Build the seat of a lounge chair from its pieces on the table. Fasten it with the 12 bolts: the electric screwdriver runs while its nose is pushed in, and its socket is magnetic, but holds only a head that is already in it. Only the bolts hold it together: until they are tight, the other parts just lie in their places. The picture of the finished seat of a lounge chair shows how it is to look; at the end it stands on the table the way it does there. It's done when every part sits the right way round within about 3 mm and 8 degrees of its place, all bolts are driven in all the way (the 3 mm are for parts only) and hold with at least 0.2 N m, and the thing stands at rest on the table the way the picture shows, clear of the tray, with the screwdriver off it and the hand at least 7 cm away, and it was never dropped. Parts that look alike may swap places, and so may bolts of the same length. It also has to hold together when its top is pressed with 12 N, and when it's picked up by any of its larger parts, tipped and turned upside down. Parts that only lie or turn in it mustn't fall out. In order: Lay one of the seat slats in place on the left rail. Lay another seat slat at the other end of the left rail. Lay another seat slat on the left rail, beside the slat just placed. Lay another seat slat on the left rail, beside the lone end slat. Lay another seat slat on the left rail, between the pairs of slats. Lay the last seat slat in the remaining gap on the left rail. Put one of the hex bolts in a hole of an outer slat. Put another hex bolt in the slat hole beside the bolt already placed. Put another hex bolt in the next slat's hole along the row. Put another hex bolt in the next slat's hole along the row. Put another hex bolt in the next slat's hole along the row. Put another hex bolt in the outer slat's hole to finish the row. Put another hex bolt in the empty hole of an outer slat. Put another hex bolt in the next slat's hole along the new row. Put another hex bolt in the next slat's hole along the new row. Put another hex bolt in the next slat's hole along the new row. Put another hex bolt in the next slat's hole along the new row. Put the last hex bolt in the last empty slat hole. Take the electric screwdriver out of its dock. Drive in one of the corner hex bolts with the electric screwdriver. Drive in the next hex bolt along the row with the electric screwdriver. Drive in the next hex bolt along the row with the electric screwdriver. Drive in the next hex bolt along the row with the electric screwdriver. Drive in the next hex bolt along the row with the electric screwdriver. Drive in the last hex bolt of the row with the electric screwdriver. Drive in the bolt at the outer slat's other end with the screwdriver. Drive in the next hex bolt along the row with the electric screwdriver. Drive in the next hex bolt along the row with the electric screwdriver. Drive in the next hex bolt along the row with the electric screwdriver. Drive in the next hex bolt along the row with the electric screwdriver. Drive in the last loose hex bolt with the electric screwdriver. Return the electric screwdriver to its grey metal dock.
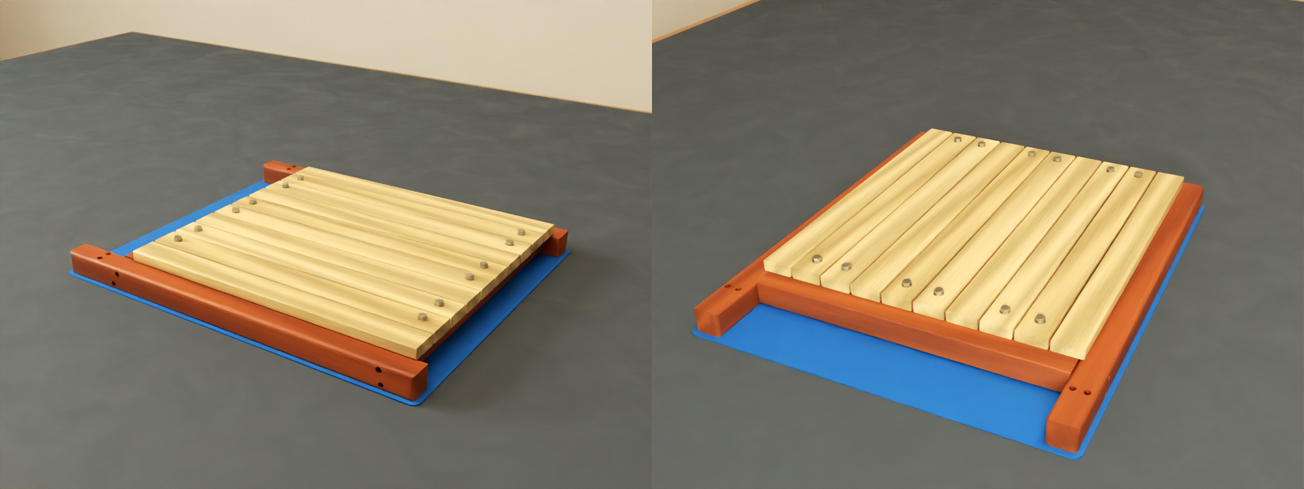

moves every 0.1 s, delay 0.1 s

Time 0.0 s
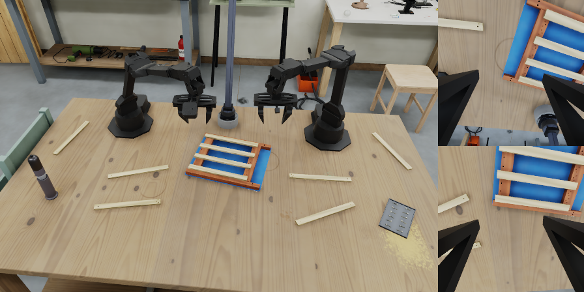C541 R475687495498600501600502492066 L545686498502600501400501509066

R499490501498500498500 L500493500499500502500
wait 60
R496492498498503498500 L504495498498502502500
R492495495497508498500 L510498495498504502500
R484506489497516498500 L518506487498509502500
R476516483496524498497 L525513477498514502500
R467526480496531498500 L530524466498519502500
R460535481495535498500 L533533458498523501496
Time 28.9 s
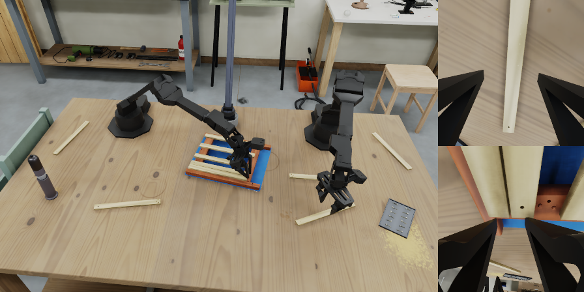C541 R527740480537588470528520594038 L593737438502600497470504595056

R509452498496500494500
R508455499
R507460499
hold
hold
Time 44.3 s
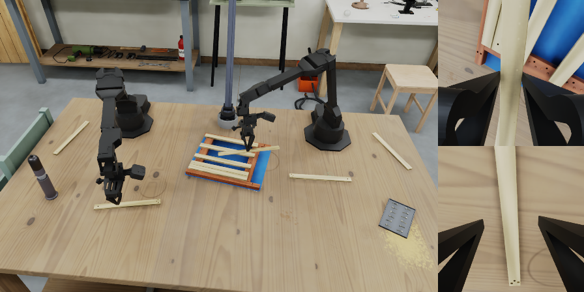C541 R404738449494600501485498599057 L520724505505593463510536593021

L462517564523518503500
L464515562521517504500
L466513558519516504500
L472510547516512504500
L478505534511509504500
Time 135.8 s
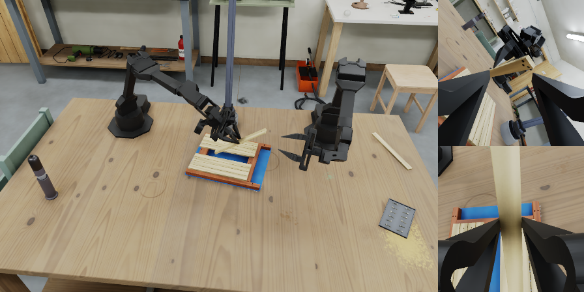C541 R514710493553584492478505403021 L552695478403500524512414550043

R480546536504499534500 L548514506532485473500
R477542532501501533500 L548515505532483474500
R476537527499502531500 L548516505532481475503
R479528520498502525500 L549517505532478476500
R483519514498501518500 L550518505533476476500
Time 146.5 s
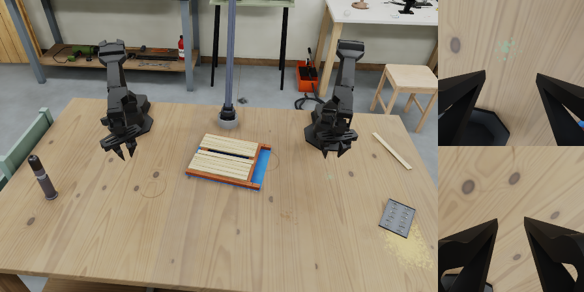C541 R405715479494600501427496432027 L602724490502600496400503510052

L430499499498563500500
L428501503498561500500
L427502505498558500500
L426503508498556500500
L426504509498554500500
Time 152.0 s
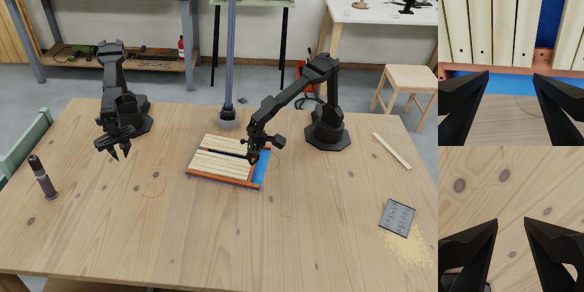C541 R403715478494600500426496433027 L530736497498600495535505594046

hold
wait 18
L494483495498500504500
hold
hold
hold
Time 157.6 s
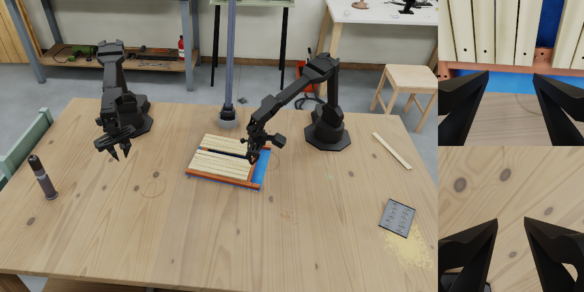C541 R403715480495600501427498432030 L531734496498600495534505594046

R487496541500499480504 L537481472498490502500
R487500547499500471500 L548480465498487502500
R489501543496501464504 L556480462498485502500
R491498529489504460500 L560480460498484502500
R490493511481508459504 L561481462498483502500
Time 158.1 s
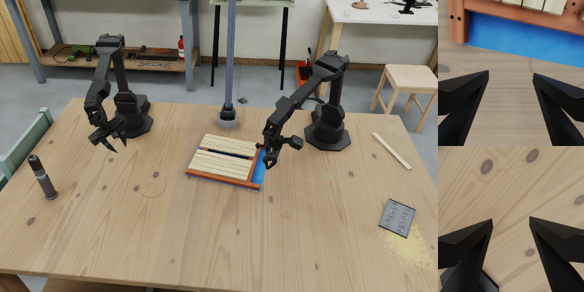C541 R398717496533595502433524430038 L549731485500600495518505598046

R483489491474513462500 L562483466498483502500
R472485476469518467503 L564485470498482502500
R459481465466522474500 L566485475498482502500
R446481461466525480504 L568485478498482502503
R436482462467526487500 L569486482498482501500
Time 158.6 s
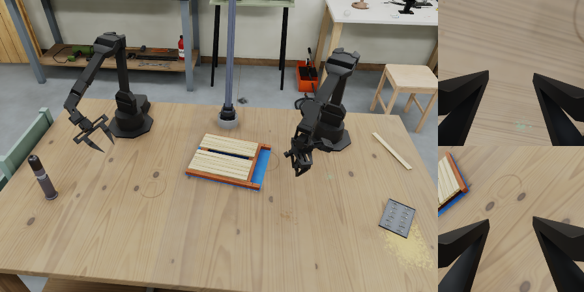C541 R387713489564565460431526432049 L575728474501600495494505600047

R429483465470526492503 L570487485498481501500
R426483468473525497500 L571488490498481501500
R424485472476524500504 L571488494497480501500
R421486475478522502500 L571490498498480501500
R422487478481521504504 L570491502498480500500
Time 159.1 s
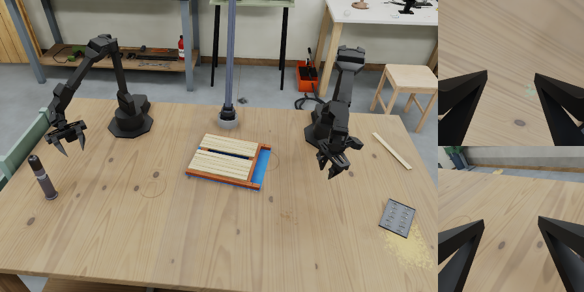C541 R360710477549540422414509450056 L603726470503600496468505595049

R426488482484518504500 L570492506498480500500
R436489484487515505500 L569492511497479500500
R450491487490510504500 L569492515497479500500
R465492490493507504500 L569493519497478500500
R479493493 L568494525498478500500
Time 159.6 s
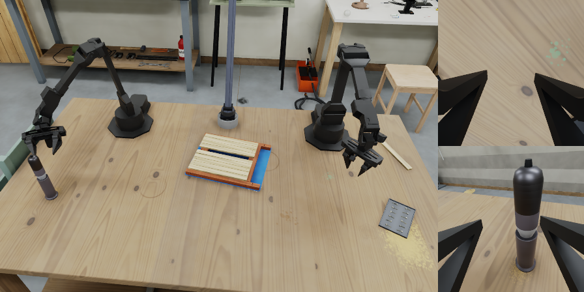C541 R338709472532529410406499466060 L630726475504600497443505582049

R488492495 L566495530498477500504
L563496534498477499500
L559498538498477499503
L555499543498477499500
L552499548499476499500
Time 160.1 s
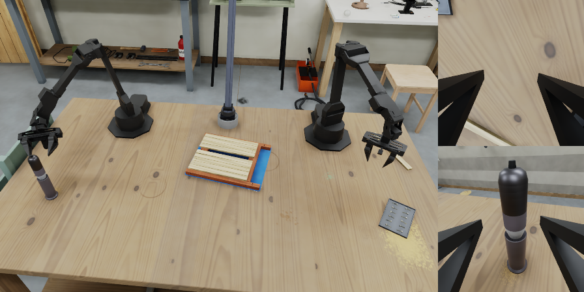C541 R336709471531529409405498467060 L655726489505600498420505560055

L548499552499475499500
L544500555499475499500
L540500559499475499500
L536501563499475499500
L532503565499474499500
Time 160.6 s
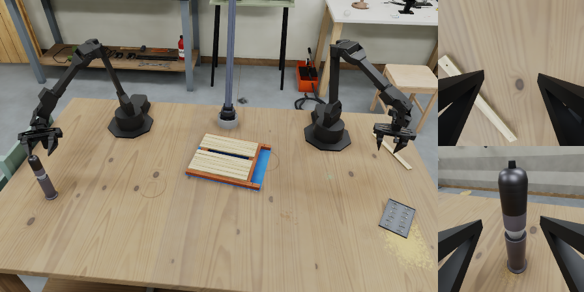C541 R336709471531529409405498467060 L672728511505600501405504530055

L526505565499473499500
L521510564500473499500
L516513562500474499500
L514514558500476499500
L512513550500480499500
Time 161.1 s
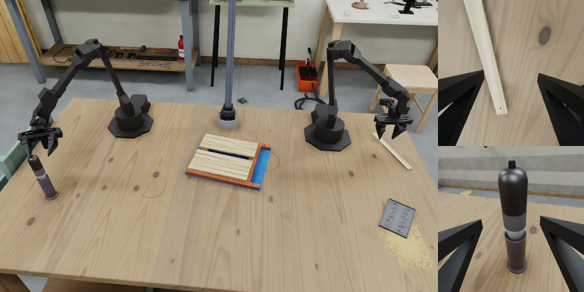C541 R336709471531529409405498467060 L680732536504600503400504494055

L509512538500485500500
L506509525500490500500
L504506514
hold
hold
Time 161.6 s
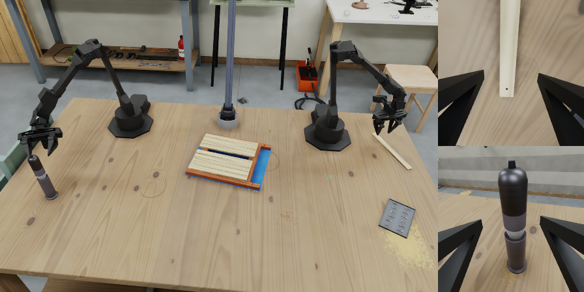C541 R336709471531529409405498467060 L683736547503600504402504479055

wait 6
L504499497499500499500
L509498490499500498495
L513500481499500497500
L517502470499500497494
L519505463
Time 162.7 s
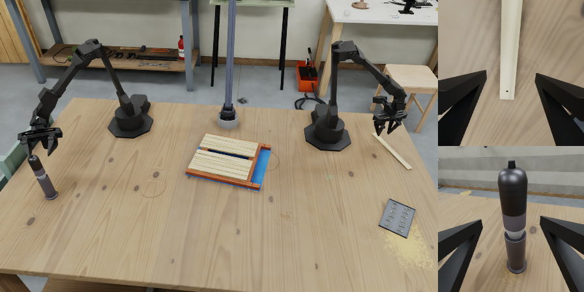C541 R336709471531529409405498467060 L684737544503600503402504478046

L519508459499501497494
L518510460
L516511465498501497495
L511512475
L505512485499500499500
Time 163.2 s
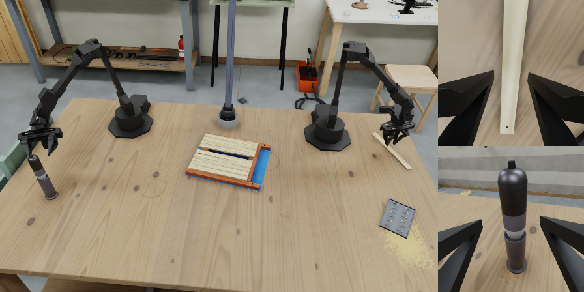C541 R336709471531529409405498467060 L688742530504600503402505479034

L502509492
L501505496
hold
L500501498
hold
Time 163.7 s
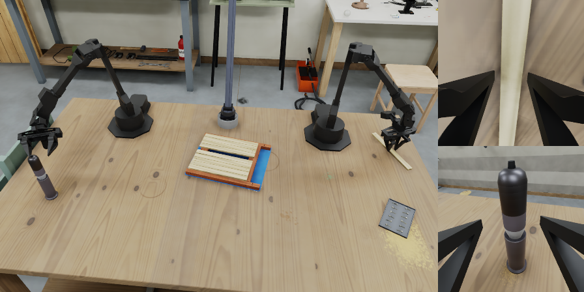C541 R336709471531529409405498467060 L689746528505600502402505479034

L500500498500500500479
hold
hold
hold
hold
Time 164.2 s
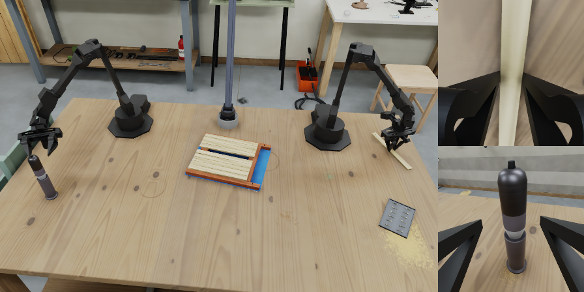C541 R336709471531529409405498467060 L689746528504600503402505479021

hold
hold
L501498498500501499490
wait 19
L503495498499500499500
L506489497499500497500
L508480495498500497500
L510469493498500498500
L509456487497499500500
L504445481497498505500
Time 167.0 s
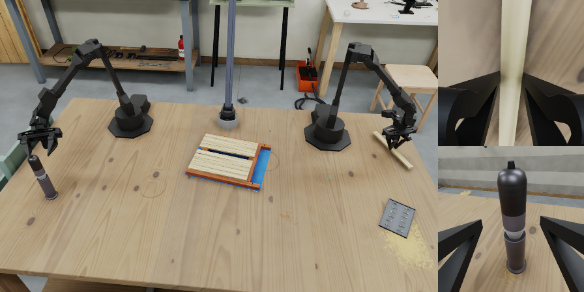C541 R336709471531529409405498468060 L689742528503600502402504479021

L495440472496499511500
L486440464494500517500
L475442459493502522500
L466445457492504525500
L457449458491506527500
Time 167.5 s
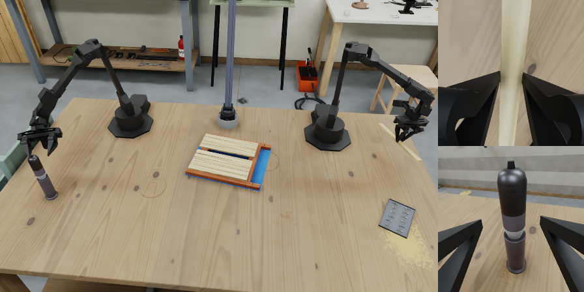C541 R336709471531529409405498468060 L682721516478597497405478479021

L450452459490508529500
L446453461490509530500
L444455463489510530500
L440457467489511531500
L436461471489512533500
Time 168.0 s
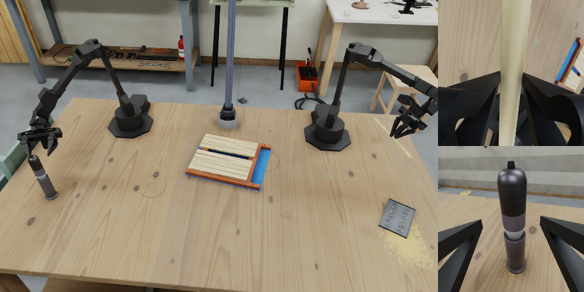C541 R336709471531529409405498468060 L664706503443582491419442492021

L433465475489511535500
L430468478490510537500
L429472481492508539500
L429476484494505541500
L432483488498501543500
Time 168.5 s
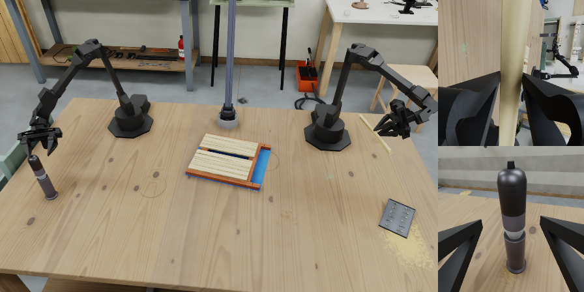C541 R336709471531529409405498468060 L635694493408539492460409512021

L437493491503497544500
L446504492511493543500
L456513493518491541500
L465522494523491536500
L474528495526491530500
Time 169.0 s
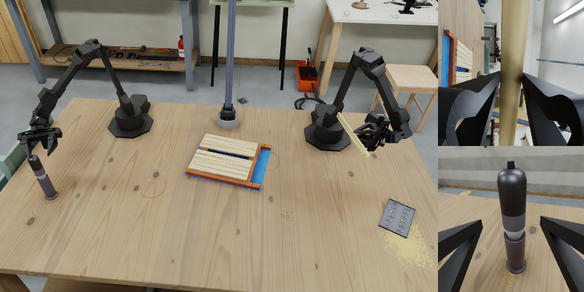C541 R336709471531529409405498468060 L615695490401490487510401499021

L482528496524493523500
L489524497520495516500
L493516498513497510500
hold
L498502500503500503500
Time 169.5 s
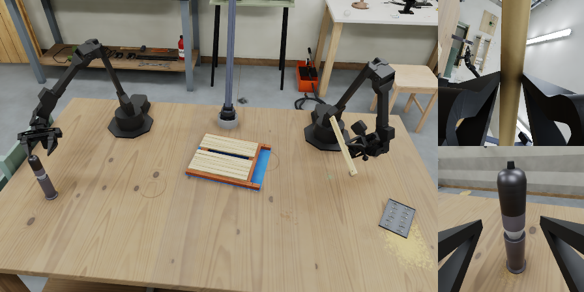C541 R336709471531529409405498468060 L610706488409470473537411475021

hold
L499499501
hold
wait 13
L496495502497503498500
L492490504493507495500
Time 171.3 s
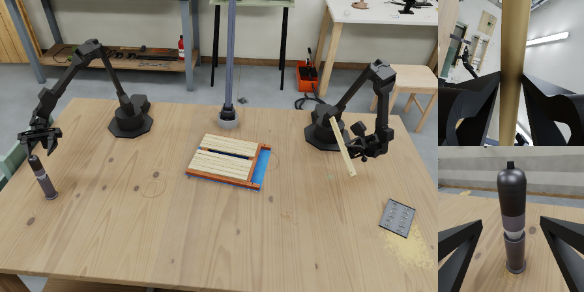C541 R336709471531529409405498468060 L609706488409469473538411474021

L482487508489516490500
L473485511484525484500
L463489514482535479500
L456496516481543475500
L454506516481547473500
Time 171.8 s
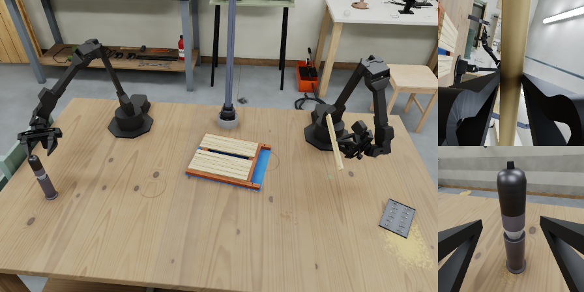C541 R336709471531529409405498468060 L599703493401486509512403480021

L454514514482549473500
L456519511480549473500
L457522508478548473500
L456524505476547474500
L454524501473545475500
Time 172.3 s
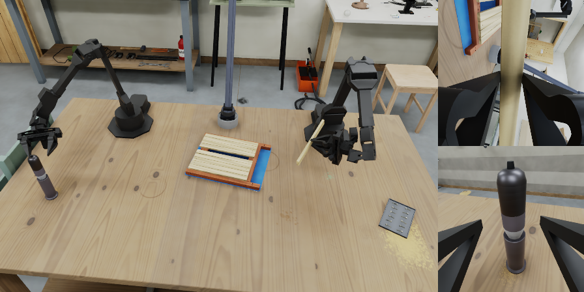C541 R336709471531529409405498468060 L581711498431529566471405511021

L450524498470544477500
L445524495467541480500
L439522494466539484500
L434519495465536488500
L430516497465533493500
